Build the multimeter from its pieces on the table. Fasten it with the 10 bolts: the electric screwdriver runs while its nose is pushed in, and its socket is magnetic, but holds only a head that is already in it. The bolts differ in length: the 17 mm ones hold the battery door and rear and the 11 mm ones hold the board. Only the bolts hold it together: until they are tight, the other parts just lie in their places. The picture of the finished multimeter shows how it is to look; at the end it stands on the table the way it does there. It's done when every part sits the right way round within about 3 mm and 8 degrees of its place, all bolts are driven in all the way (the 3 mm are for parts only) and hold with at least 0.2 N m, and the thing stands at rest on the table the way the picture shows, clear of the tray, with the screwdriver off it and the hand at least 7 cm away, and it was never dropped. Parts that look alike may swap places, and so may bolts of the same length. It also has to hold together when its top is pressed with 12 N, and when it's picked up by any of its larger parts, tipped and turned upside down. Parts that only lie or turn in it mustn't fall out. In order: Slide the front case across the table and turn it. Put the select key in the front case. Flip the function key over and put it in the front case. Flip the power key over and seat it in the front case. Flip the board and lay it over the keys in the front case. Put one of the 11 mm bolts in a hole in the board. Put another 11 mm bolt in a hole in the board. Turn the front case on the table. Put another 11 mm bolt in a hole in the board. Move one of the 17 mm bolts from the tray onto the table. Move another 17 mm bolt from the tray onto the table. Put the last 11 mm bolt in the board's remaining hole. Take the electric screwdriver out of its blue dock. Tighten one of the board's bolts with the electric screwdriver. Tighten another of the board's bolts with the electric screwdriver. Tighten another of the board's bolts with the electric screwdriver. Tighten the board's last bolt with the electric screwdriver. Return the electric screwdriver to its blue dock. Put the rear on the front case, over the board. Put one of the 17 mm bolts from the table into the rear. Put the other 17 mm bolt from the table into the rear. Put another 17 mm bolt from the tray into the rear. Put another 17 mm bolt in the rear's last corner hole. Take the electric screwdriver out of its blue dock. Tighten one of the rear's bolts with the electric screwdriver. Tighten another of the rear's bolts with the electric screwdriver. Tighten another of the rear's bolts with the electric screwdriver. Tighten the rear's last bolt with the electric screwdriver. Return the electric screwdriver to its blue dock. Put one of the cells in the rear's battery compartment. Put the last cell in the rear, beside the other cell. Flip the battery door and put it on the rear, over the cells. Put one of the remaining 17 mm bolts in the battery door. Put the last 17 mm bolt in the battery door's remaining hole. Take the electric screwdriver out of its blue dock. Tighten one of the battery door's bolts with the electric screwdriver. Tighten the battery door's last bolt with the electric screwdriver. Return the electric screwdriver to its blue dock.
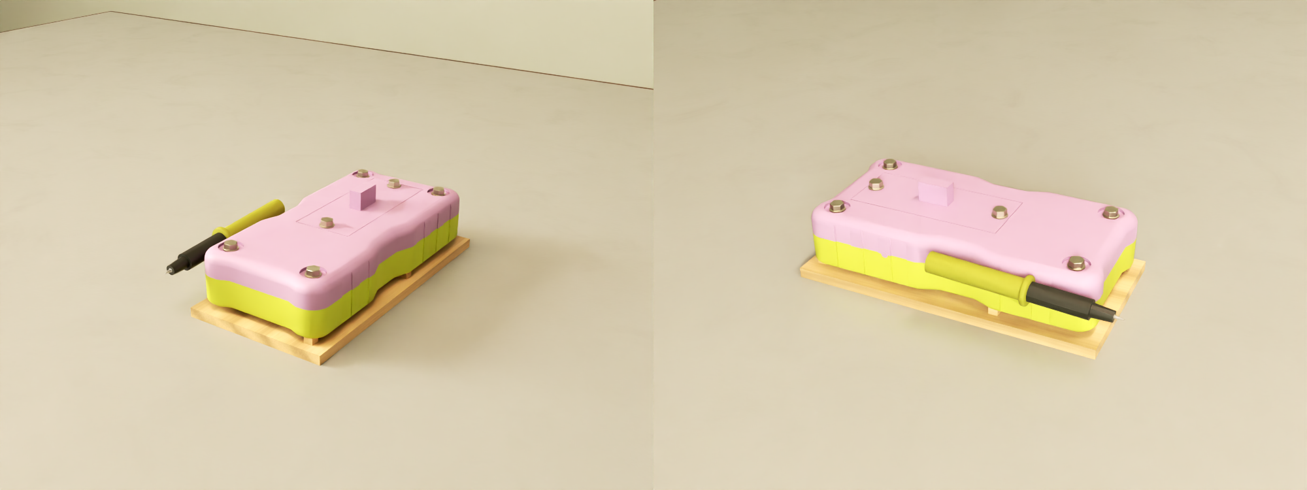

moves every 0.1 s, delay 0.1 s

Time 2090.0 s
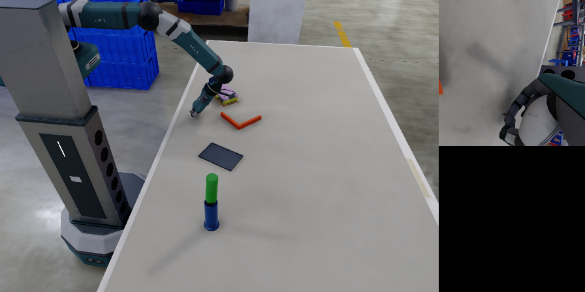C541 R474695534468578553437525426000t518538606i519552607m507544567e438587527

hold
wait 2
R499501500
R499503500m499499501
R500504500
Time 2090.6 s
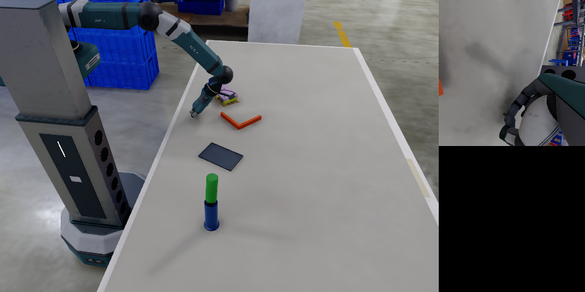C541 R474695534468578553437525426000t518538606i519552607m507544567e438587527

R501503500
R500502500m500500501
hold
Rt500501499i500498499
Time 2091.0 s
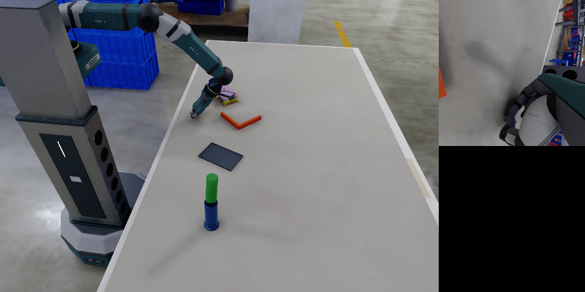C541 R474697534468578553437525426000t518538606i519551607m506543568e438588527

hold
hold
Ri500499499
Rt500501500i500499500
